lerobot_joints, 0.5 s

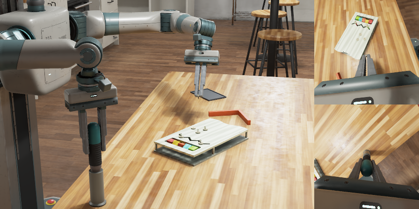R joints 126 71 -123 99 -79 89 -110, 538 -528 167, 1 1 -100, -72 -70 -1, 35. L joints 87 45 -84 99 -75 67 147, 644 136 129, 7 -51 -86, -99 -11 -1, 6. Torso joints 585. Base. Camera 1136 -1682 720, -32 89 -32, 94 34 -1
{"right_j1.pos": 126.4, "right_j2.pos": 71.5, "right_j3.pos": -123.3, "right_j4.pos": 98.9, "right_j5.pos": -79.1, "right_j6.pos": 89.1, "right_j7.pos": -110.0, "right_grip.pos": 27, "left_j1.pos": 87.4, "left_j2.pos": 45.0, "left_j3.pos": -84.3, "left_j4.pos": 98.6, "left_j5.pos": -75.5, "left_j6.pos": 67.0, "left_j7.pos": 147.0, "left_grip.pos": 5, "t1.pos": 585.1, "forward.pos": 0.0, "left.pos": 0.0, "turn_left.pos": 0.0}

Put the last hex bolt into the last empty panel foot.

{"right_j1.pos": 126.6, "right_j2.pos": 71.3, "right_j3.pos": -123.3, "right_j4.pos": 98.7, "right_j5.pos": -78.9, "right_j6.pos": 89.8, "right_j7.pos": -110.0, "right_grip.pos": 0, "left_j1.pos": 77.8, "left_j2.pos": 38.2, "left_j3.pos": -82.4, "left_j4.pos": 95.9, "left_j5.pos": -74.9, "left_j6.pos": 48.9, "left_j7.pos": 143.0, "left_grip.pos": 0, "t1.pos": 582.0, "forward.pos": -0.2, "left.pos": 0.0, "turn_left.pos": 0.0}
